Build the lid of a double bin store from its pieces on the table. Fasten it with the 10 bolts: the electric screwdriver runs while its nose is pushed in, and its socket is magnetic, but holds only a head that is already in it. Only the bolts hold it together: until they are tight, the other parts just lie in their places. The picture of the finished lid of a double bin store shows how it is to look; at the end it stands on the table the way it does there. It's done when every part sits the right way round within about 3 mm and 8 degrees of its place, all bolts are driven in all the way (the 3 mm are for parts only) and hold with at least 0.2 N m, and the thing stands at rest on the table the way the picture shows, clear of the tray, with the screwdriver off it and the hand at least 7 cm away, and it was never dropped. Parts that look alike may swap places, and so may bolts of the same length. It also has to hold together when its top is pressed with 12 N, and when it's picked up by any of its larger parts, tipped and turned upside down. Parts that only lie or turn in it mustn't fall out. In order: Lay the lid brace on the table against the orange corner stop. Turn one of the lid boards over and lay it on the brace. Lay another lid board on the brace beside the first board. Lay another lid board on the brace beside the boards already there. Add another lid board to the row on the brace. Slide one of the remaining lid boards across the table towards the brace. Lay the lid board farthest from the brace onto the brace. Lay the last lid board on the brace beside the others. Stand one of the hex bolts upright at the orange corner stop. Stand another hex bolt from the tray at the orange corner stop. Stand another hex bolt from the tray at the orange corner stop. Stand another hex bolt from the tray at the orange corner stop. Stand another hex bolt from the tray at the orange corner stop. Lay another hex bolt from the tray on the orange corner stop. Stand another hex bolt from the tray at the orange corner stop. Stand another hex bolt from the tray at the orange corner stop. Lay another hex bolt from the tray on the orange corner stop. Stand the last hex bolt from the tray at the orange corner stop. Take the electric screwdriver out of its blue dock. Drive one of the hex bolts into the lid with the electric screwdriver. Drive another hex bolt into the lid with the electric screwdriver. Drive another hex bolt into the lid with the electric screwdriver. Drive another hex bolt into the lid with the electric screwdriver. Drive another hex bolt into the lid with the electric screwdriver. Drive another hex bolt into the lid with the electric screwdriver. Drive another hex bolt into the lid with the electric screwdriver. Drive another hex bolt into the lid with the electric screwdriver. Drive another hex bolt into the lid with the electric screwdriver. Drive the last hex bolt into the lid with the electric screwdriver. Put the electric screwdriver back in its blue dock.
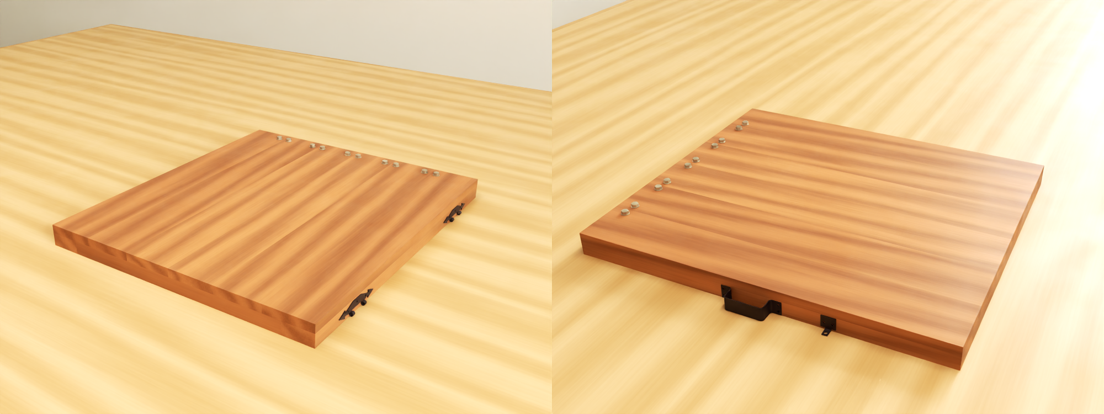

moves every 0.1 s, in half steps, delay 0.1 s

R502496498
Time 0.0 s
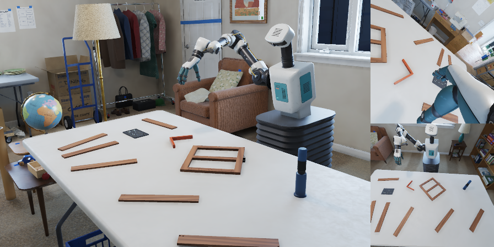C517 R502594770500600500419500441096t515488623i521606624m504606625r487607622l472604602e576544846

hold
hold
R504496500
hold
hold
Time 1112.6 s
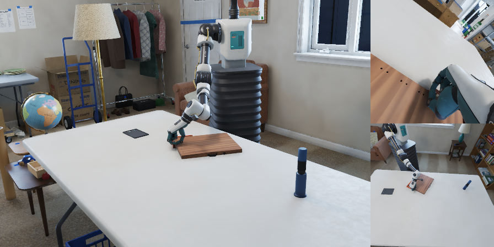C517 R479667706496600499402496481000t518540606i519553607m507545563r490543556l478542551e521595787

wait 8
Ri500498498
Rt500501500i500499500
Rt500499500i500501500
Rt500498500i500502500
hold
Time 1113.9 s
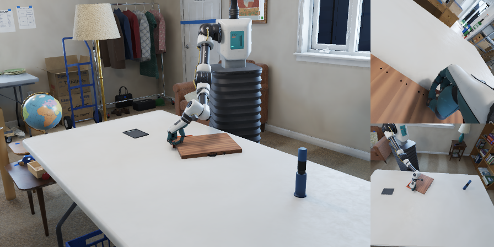C517 R478667706496600499402496481000t518540606i519553607m507545563r490543556l478542551e521596787

Ri500502500m500499503r500499502l500499501
Rm500499506r501497503l500500503
Rt500499501i500501501r500498506l500499503
Rm500500506r500499504l501497504
R504496504m500500506r500500503l501498505
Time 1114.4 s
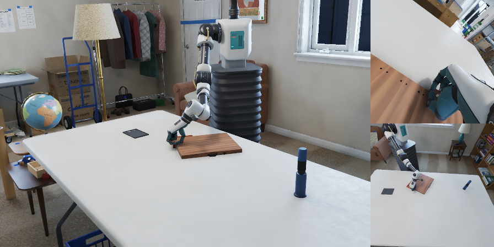C517 R478667706496600499402496481000t518538606i519556608m507544569r490540561l478540555e521596787

R508496503r500500502l500500503
Rr500500502l500501503
Rr500500502l500500502
R494494500r500500502
R490494501r500500502
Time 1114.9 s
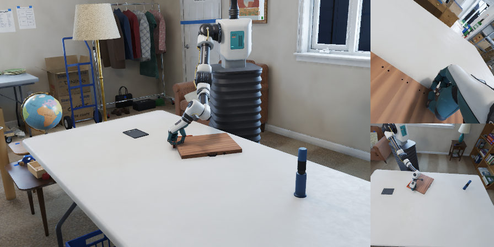C517 R479667706496600499402496481000t518537607i519556608m507544574r490540564l478539559e522596787

R492494501r500500502
R498496502
hold
hold
hold
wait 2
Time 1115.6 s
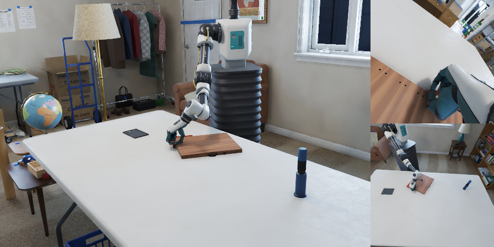C517 R478666706496600499402496481000t518537607i519556608m507544574r490540566l478539559e521595787

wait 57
Rt499498500i499502500
R502494502
R502492502t500498500
R502488502i500501500
R500484502
R500478502
R500476504
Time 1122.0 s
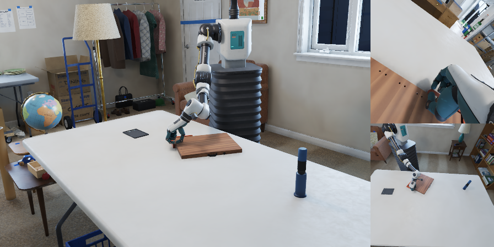C517 R478664706496600499402496481001t518535607i518558608m507544574r490540566l478539559e521596788

R494472504
R485472509
R465474520500498502500
R448476532500496502500t500498500i500503500
R430476539500492502500t500497500i500504500
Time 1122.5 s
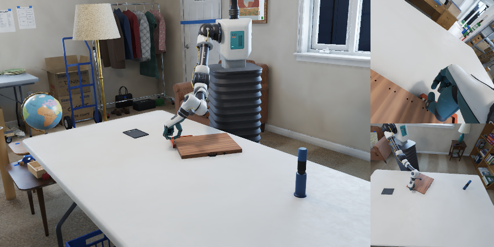C517 R471659709496600499402495480001t518535607i518559608m507544574r490540566l478539559e515599793

R417478546500490500500t500497500
R411482552500488502500
R412486556498488502500i499500500
R416490560498486502500
R416492566498486502500
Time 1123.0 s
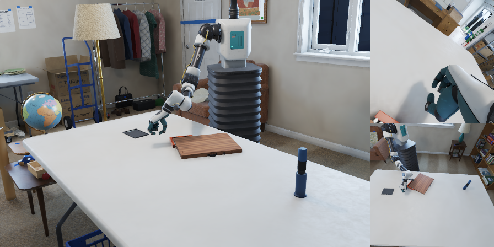C517 R449656721495600498405494470005t518532607i518562608m507544574r490540566l478539559e497602808

R418494570500484502500
R421496573500484502500
R423496577500484502500
R429496581498486502500
R433496585498486502500
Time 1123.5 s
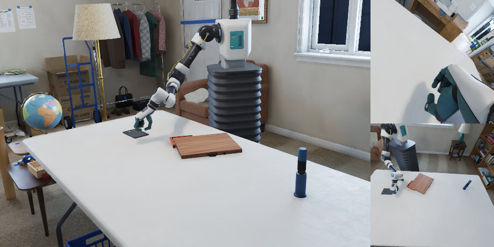C517 R429655740493600497410492458005t518532607i518562608m507544574r490540566l478539559e476595829

R438498586498486502500
R440498590498486502500
R442500592498484502500
R448502592500486502500
R456502587500488502500
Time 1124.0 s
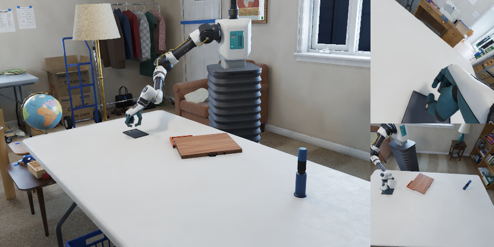C517 R414656762492599494416490447005t518532607i518562608m507544574r490540566l478539559e458573847

R463504579500488500500
R471506570500490500500
R476508562500492500500
R480508555500494502500
R481508547500496500500
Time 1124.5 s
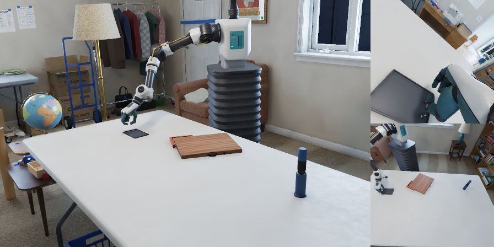C517 R405659779491599494421489440005t518532607i518562608m507544574r490540566l478539559e453559852

R487508539500498500500
R490506529500498500500
R495506516
R499504508
hold
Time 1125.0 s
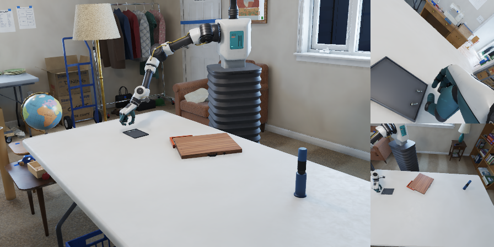C517 R403662785492599493422489439005t518532607i518562608m507544574r490540566l478539559e454561855

hold
R502494500
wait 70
R504498498
R505508492500502500500
R507518486500504500500
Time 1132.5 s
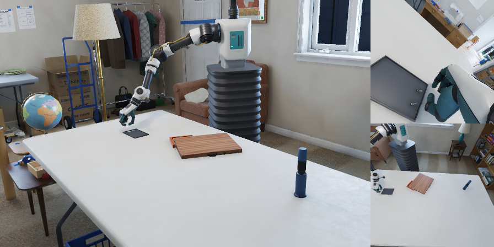C517 R402662785492599493422489438005t518532607i518562608m507544574r490540566l478539559e455564855

R507526484500506500500
R507526484
R505524490
R506520494
R504514498
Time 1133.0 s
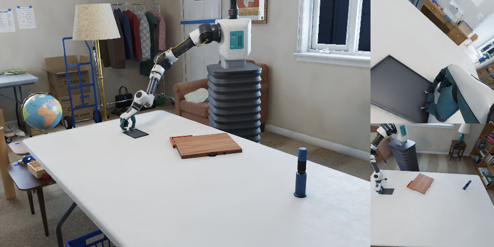C517 R403669781492599494420490441005t518532607i518562608m507544574r490540566l478539559e461577854

R504508498
hold
Rt500499500
R502502500
hold
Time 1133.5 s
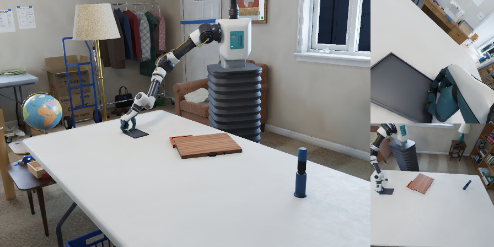C517 R404671781492599494420490441005t517533606i518562608m507544574r490540566l478539559e462578854

Rt501498501
Rt501498502
hold
Rt501498502
hold
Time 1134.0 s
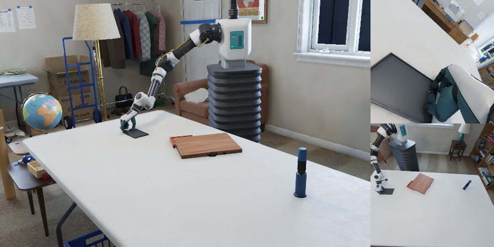C517 R404671781492600494420490441005t517532606i518562608m507544574r490540566l478539559e462578854

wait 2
Rt500499501i500499500
R504500500498502502500t501502500i501497499r500500499l501500499
R504498500t501504499i501495498m500500497r500500497l501500497
Rt501506497i501494497
R502496500t501505498m500500497r500500497
Rt500504499i500497499m500500497r500500497l500500498
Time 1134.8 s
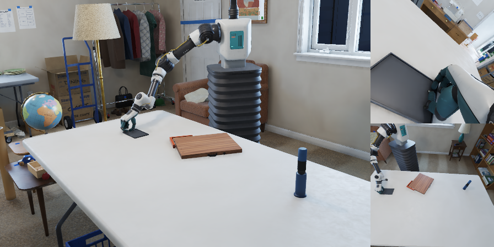C517 R404671781492599494420490441000t518538604i519556605m507544571r490540563l479539557e462578854

Ri500498500m500500497l501500498
Rt500502500i500498500m500500497r500500497l501501498
R502496500t500500501i500499501m500500497r500500497l500501498
Rt500502500i500498500m500500497l500500498
R504498500t500503499i500497499m500500497r500501497l500500498
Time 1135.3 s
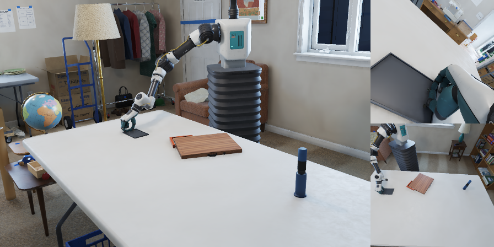C517 R403671781491599493420489441000t518540605i519554606m507544566r490540559l479540554e462578854

Rt500502500i500498500l500501498
Rm500501499r500502499l500501499
Rm500501501r499501501l500501501
R502498500m500500502
Rr500500502
hold
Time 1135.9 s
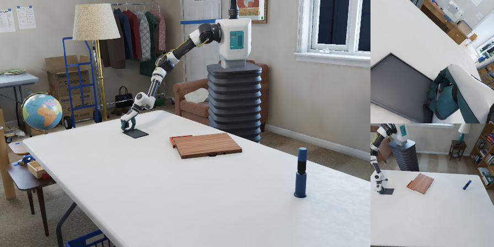C517 R404671781491599493420489441000t518540605i519553606m507544566r490542558l478541553e462578854

Rt500502499m500500501l500499501
hold
hold
hold
hold
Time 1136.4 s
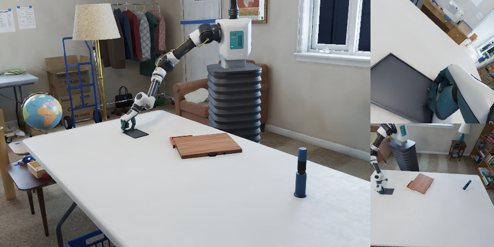C517 R404671781491599493420489441000t517541605i519553606m507544567r490542559l478540554e462578854

hold
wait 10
R504496500
R504494500
R504490500
R502486500
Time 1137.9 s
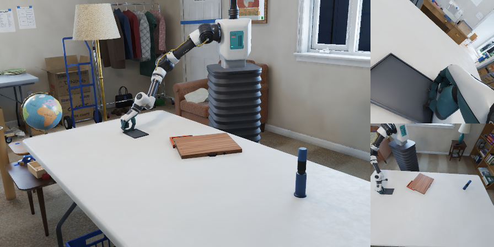C517 R404671781491599493420489442000t517541605i519553606m507544567r490542559l478540554e462578854

R502480500t501503499i501498499
R504496500i501497499m500500499r500500499l500501499
Rt501504499i501496499m500501498r500501498
Rt500504498i500496498l500501498
Ri500496498m500501498r500501498
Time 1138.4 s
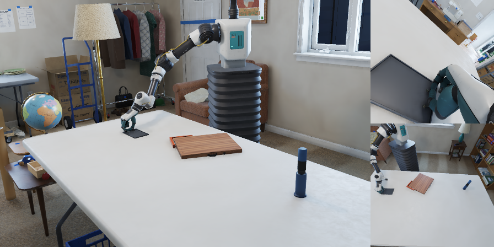C517 R404670781491599493420489441000t518541605i520553607m507544565r490542558l478541553e462577855

Rt500505498i500496498m500500498l500501498
Rt501505498r499501498
hold
Ri501495498
hold
R502494500
R498486504
R497476510502500498500t501506497
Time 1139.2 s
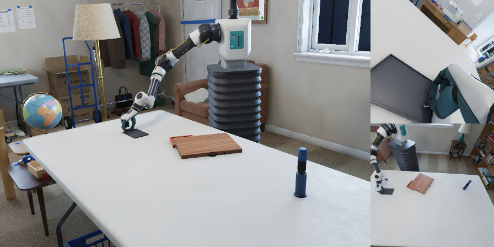C517 R404670781491599493420489442000t518541606i519552607m507545563r489543556l478542551e461576855

R495470516504500496500
R495470516506500494500
R495472516506500494500t500503498i500498498m500500502r500499502l501499501
R497476514506500494500t500497500i499504500m499500506r501496504l501499503
R501480512t500492500i499508500m499501507r500498508l501497506
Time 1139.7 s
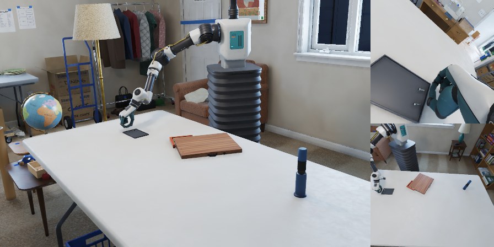C517 R402664785495600497419494441000t517542606i519552607m507545564r490543557l478542551e455564854

R501484510t500492501i499508501m500499505r500499505l501498507
Ri499505501m500500503r500500503
Rm500500502r500500502l500500503
Rm500500502r500500502
Rm500500502r500500502
Rm500500502r500500502
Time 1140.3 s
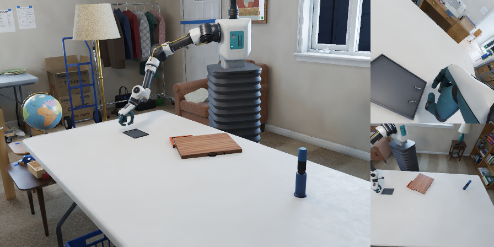C517 R401662786497600498419496441004t517533607i518561608m506544572r490540565l479539559e453561854

Rm500500502
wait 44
Rt500499500i500501500
R506498494
R511506485498498504500
R515516479494498506500
R515522479495498508500
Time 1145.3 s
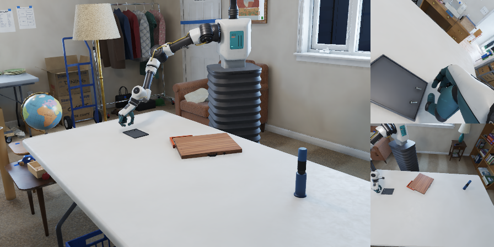C517 R402664784495600497420494441005t517532607i518562608m506544574r490540566l479539559e456566855

R511524481496500506500
R509524485498500504500
R505520492498500502500
R504514496
R502506500
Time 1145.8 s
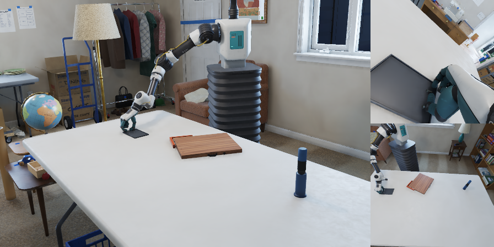C517 R404670781492599494420490441005t517532607i518562608m506544574r490540566l479539559e462578854

hold
hold
hold
hold
hold
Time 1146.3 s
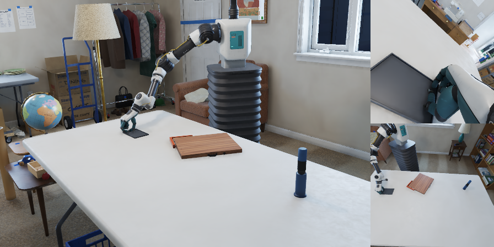C517 R404671781492599494420490440005t517533606i518562608m506544574r490540566l479539559e462578854

hold
Rt501499501
hold
Rt501498501
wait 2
Rt500501500i500498499
R504498500t500504499i501496498m500499498r500500498l500500498
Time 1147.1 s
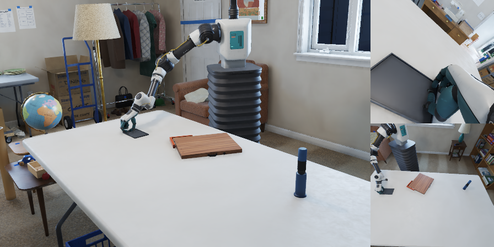C517 R404671781492599494420490440005t518533606i518562608m506544574r490540566l479539559e462578854

Rt500506498i501494497m500500497r500500497l501500497
R502496500i501495498m500500497
Rm500500497r500500497l501501497
Rt500502499i500498500m500500497r500500497
Rt500502500i500498500m500500497l500500498
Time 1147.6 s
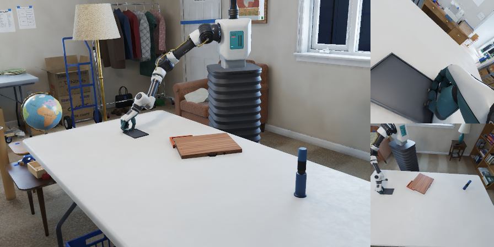C517 R404671781492599494420490441000t518539604i519556605m507544570r490540562l479540556e462578854

R504496500t500502500i500497500m500500497r500500497l500500498
Ri500498500m500500497l500500498
Rt500503499i500497499m500500497r500501497l500501498
Rt500501500i500499500m500500497l500501498
R502498500m500501499l500501499
